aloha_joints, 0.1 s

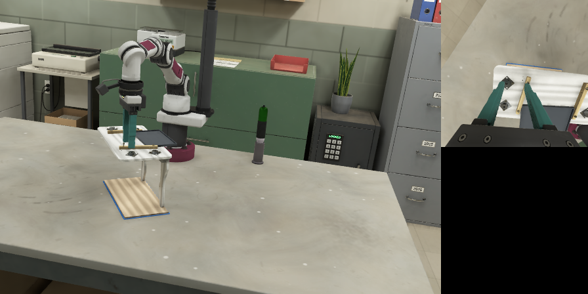R joints -1 54 36 -35 109 -161, 541 12 226, 0 0 -100, -80 -60 1, 44. Camera 1778 473 669, -94 -15 -32, -19 98 9
[-0.022, 0.946, 0.634, -0.608, 1.899, -2.808, 0.55]

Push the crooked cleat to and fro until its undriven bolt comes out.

[-0.022, 0.946, 0.634, -0.608, 1.899, -2.808, 1.00]
